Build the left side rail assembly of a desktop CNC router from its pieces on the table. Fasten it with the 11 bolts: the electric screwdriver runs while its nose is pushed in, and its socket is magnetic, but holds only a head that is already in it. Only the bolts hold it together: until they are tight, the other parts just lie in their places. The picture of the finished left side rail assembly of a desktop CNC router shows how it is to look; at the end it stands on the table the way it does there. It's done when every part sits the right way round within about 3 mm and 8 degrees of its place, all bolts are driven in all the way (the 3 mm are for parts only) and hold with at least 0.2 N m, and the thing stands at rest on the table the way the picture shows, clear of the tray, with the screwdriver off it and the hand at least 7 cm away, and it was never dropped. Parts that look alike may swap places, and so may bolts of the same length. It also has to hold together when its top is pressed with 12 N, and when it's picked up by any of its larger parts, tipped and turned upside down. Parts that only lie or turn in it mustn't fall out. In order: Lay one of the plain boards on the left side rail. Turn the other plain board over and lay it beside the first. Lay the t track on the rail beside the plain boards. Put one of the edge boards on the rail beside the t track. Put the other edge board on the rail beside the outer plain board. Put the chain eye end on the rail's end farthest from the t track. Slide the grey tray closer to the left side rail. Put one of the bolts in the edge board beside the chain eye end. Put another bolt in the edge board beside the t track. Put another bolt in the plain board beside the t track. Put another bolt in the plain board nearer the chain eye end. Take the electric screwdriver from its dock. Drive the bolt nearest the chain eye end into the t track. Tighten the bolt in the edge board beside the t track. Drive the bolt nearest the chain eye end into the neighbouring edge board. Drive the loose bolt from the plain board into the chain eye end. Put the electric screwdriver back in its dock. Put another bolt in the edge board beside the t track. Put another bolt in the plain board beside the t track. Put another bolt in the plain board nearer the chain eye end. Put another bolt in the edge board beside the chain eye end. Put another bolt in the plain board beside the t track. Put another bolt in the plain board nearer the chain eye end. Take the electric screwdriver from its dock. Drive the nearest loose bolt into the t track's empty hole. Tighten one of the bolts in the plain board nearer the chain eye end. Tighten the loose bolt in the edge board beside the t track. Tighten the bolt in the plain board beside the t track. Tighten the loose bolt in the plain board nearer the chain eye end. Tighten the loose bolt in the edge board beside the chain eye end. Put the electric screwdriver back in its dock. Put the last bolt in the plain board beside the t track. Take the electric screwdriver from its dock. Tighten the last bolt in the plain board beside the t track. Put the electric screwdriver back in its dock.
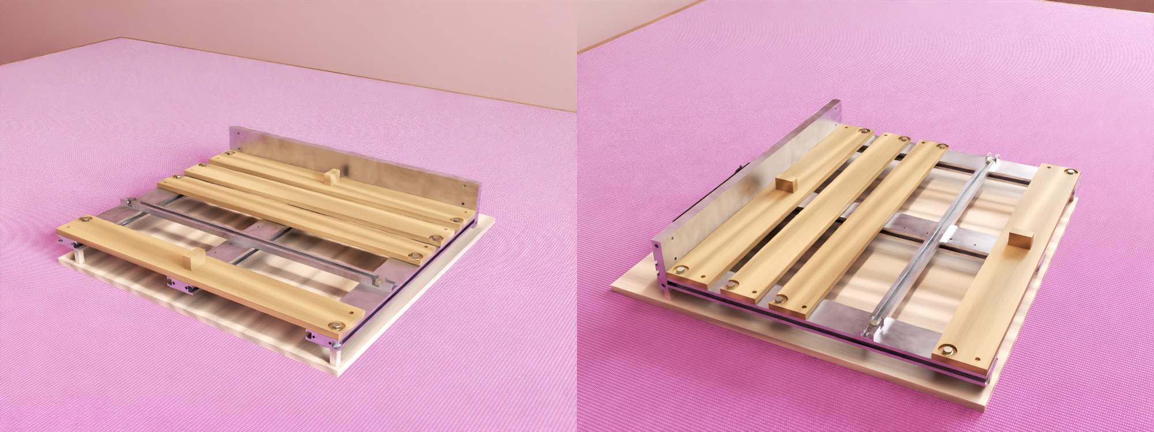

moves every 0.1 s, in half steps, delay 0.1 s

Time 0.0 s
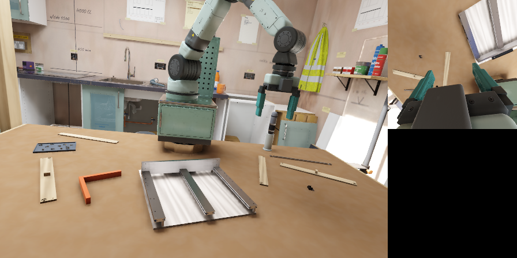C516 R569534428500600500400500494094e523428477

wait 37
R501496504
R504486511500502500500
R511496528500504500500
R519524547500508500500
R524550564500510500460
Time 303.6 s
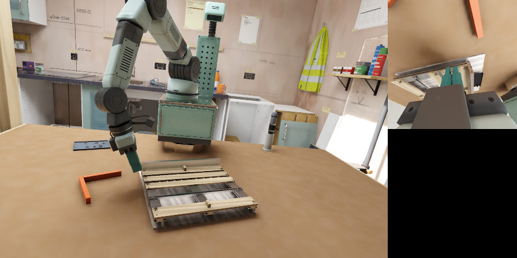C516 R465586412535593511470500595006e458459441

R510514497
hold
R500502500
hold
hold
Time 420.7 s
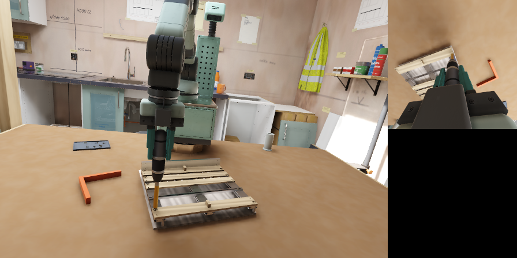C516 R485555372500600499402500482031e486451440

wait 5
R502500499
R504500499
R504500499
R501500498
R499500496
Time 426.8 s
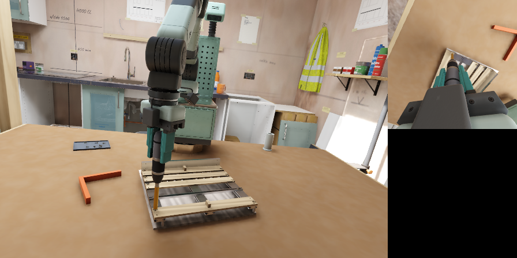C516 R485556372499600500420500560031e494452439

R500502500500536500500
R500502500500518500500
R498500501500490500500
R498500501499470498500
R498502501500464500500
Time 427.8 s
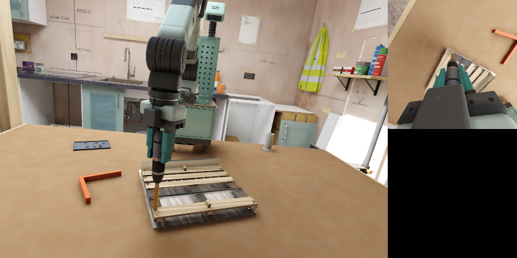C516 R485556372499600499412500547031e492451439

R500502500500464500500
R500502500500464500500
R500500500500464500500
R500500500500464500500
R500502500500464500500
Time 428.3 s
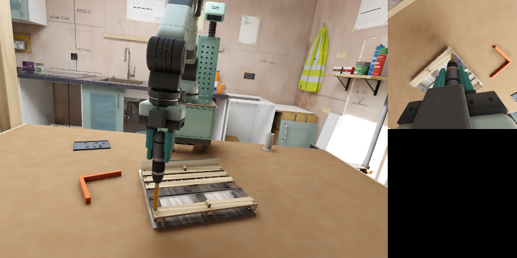C516 R485556372499600499401499515031e489451439

R500502500500464500500
R500500500500464500500
R500500500500472500500
hold
hold
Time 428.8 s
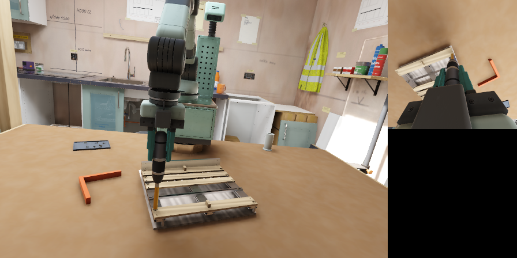C516 R485556372499600499401499483031e486451439

R500500500500500500500
hold
hold
hold
R500496500
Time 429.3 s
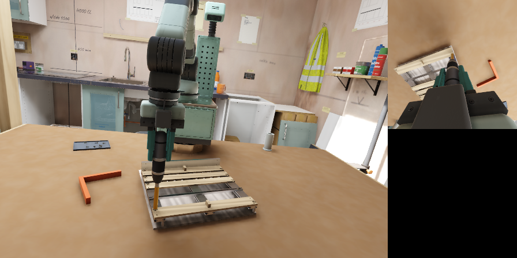C516 R485556372500600499402499482031e486451439

R500492500
R500490500
R499490498
R499492498
R500492500
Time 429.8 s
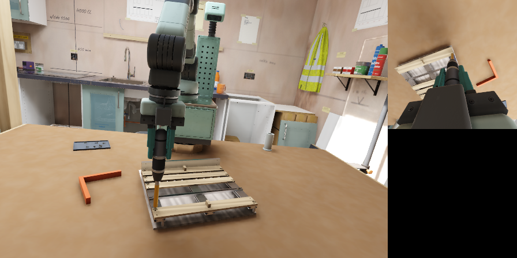C516 R485554372500600499402499482031e486450440

R500492500
R500494500
R500496500
hold
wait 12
R500504500
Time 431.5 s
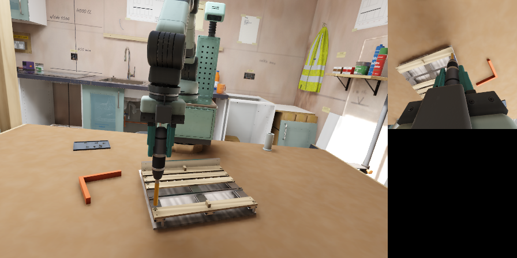C516 R485553372500600499402499482031e486450440

R501508498
hold
R500498500
hold
R500500500
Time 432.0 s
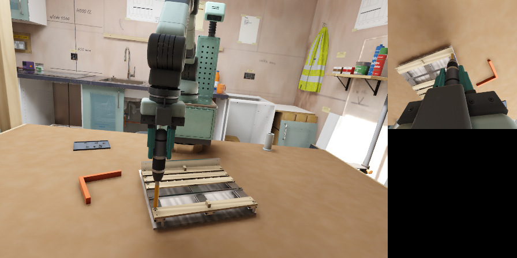C516 R485554372500600499402499482031e486451440

R500502500
hold
R500500500
hold
R500500500
R500500500
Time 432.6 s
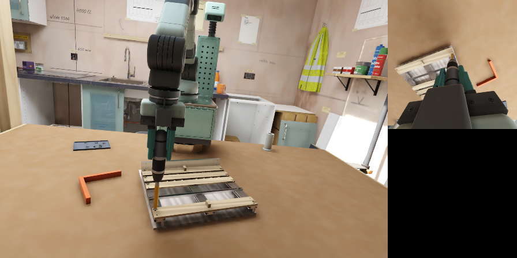C516 R485555372500600499402499482031e486451440

hold
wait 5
R500500500
R501500502
R503500503
R505500503
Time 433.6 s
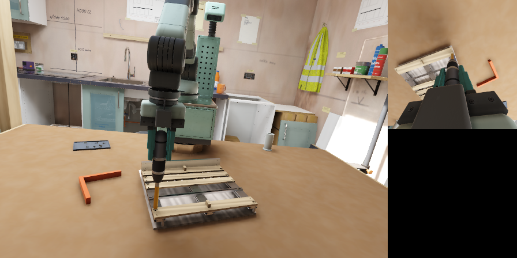C516 R485556372500600499402499482031e486451439

R504500501
R503500497
R501500496
R499502496
R496502495
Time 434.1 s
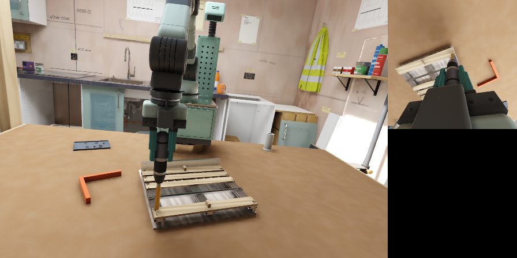C516 R486556371500600500402499482031e487451439

R496502495
R497500497
R496500499
R494500500
R494502502
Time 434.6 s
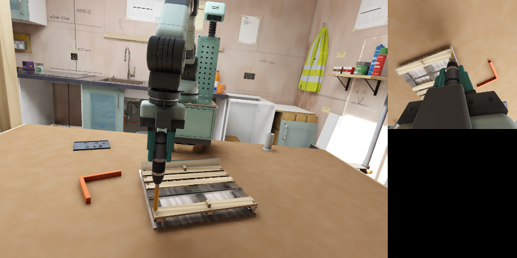C516 R485556371500600500402500482031e486452439

R497502503
R497500505
R500500506
hold
R501502504
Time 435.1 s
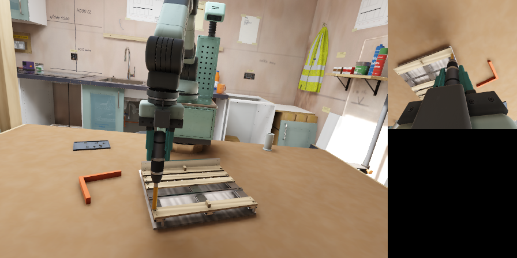C516 R484556372500600499402499482031e486451439

R504500505
hold
R505502503
R504502499
R506502498
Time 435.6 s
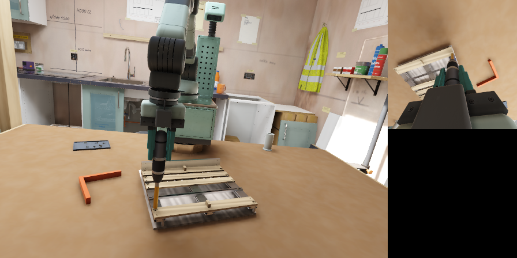C516 R485556372499600499402499482031e486451440

hold
R500500500
R498500499
R497500497
R497500497
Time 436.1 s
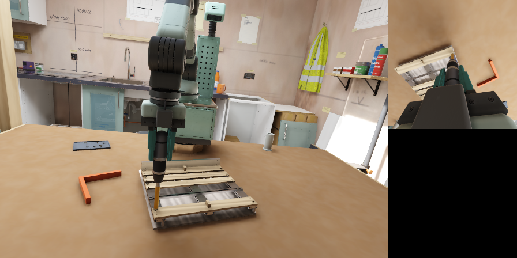C516 R485556372500600500402500482031e486451439

R496500495
hold
R500500500
hold
R501500502
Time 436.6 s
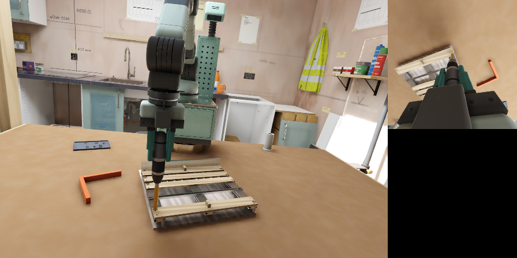C516 R485556372500600500402500482031e486451439

hold
hold
hold
hold
hold
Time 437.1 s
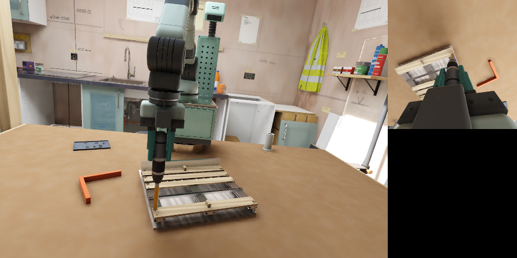C516 R485556372500600499402499482031e486451439

hold
hold
hold
R502500499500508500500
R502500501500524500500
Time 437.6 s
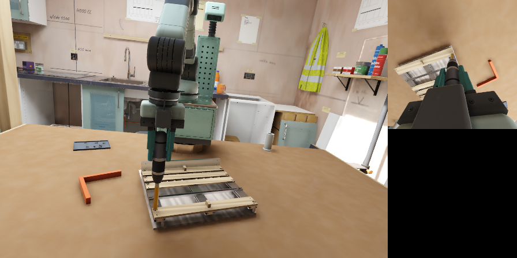C516 R485556372500600499401499483031e486451439

R502502501500534500500
R502502499499536498500
R501500498501536498500
R501500498500536500500
R499500498499536498500
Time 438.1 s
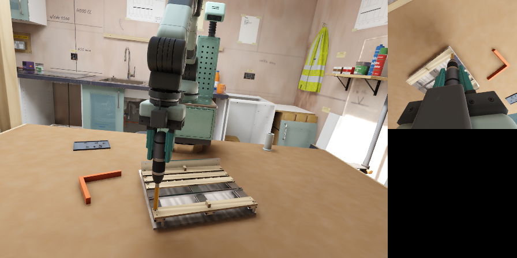C516 R485556371499600500401499514031e489451439

R498500499499536498500
R498498501499538498500
R499500502498536501500
R501502502500536500500
R501502502500536500500
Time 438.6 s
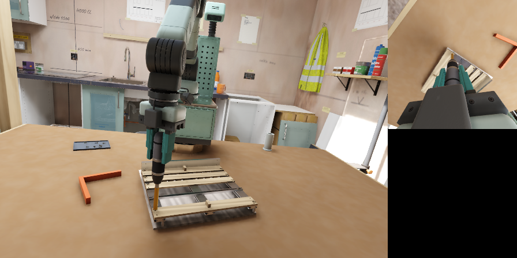C516 R485556372499600499411500546031e492451439

R502502501500536500500
R502502501500536500500
R504500499500536500500
R502502499499536498500
R501502498499516498500
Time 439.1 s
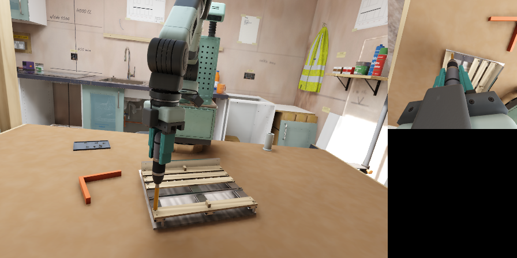C516 R485556372498600499432499573031e496452439

R499502498499488498500
R499502498499468498500
R499502498499464498500
R500500500499462498500
R500502500499462498500
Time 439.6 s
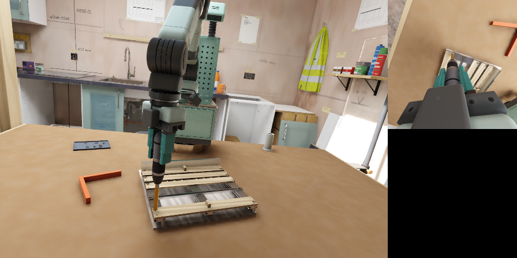C516 R485556372499600500421499562031e494452439

R500502500499462498500
R501500502500464500500
R501500502499464498500
R500502500499462498500
R502502499502462499500
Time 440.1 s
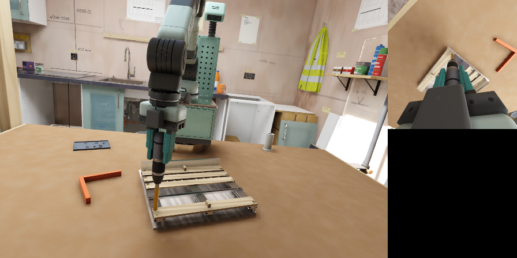C516 R485556372499600499405500531031e491451439

R502500499502464499500
R500500500499464498500
R500502500499464498500
R500502500500464500500
R500500500500464500500
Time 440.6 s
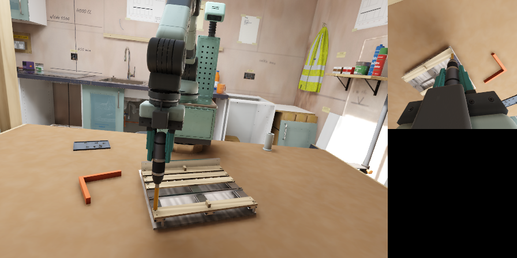C516 R485556372499600499400499498031e488451439

R500500500500474500500
R500500500500488500500
hold
hold
hold
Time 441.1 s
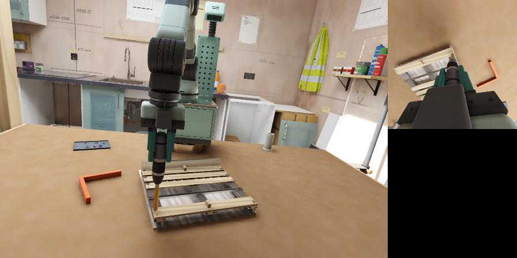C516 R485556372499600499402499482031e486451439

hold
hold
hold
hold
R500498500
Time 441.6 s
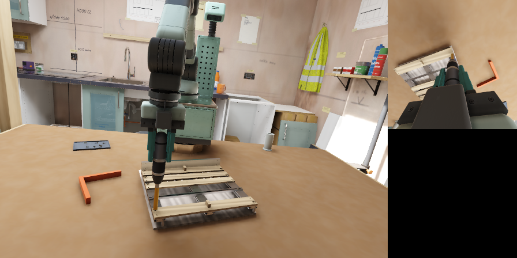C516 R485556372499600499402499482031e486451439

hold
hold
hold
hold
hold
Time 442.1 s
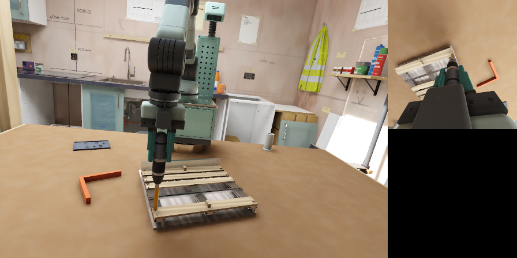C516 R485556372499600499402499482031e486451439

hold
hold
hold
hold
hold
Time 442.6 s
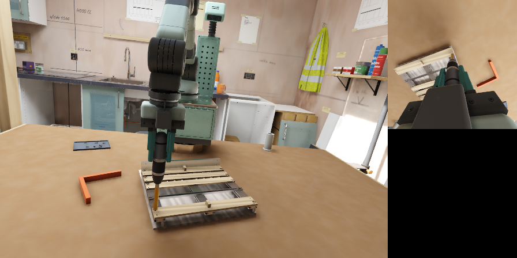C516 R485556372499600499402499482031e486451439

R500496500
hold
hold
R500494500
hold
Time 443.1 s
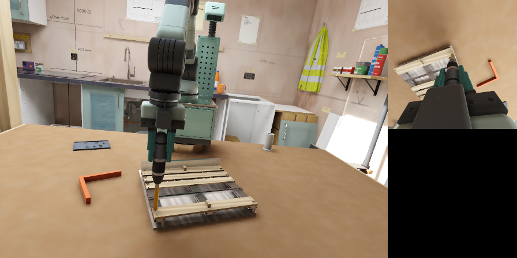C516 R485556372499600499402499482031e486451439

R500496500
R500500500
hold
R500498500
R500496500
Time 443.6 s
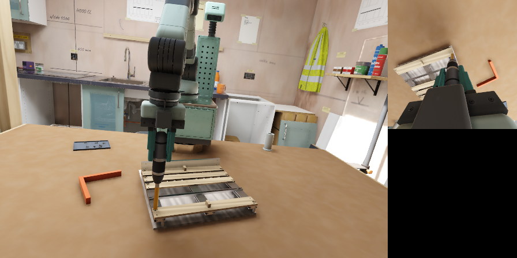C516 R485556372499600499402499482031e486451439

hold
hold
hold
hold
hold
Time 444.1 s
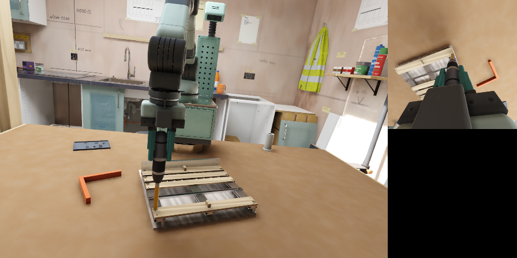C516 R485556372499600499402499482031e486451439

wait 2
R500496500
R500494500
R500494500
R500494500
hold
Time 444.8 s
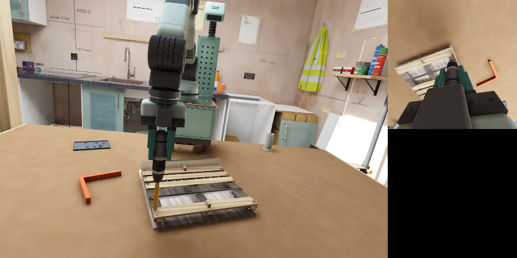C516 R485555372499600499402499482031e486451440

R500496500
R500496500
R500494500
hold
hold
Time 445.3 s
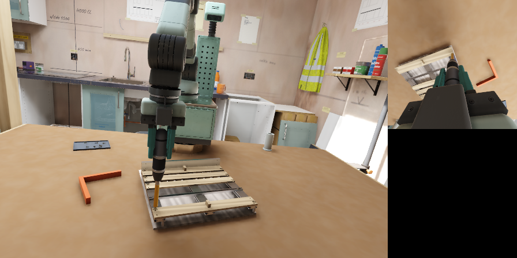C516 R485554372499600499402499482031e486450440

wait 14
R498492507
R495484518
R491482532501500498500
R489484545
R487490546
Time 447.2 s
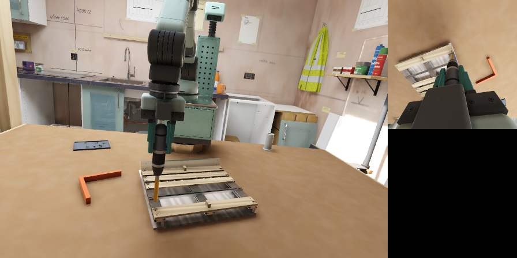C516 R484552376500600500402500482031e485447443

R488496541
R490504530
R495508516
R498506507
R499502502500502500500
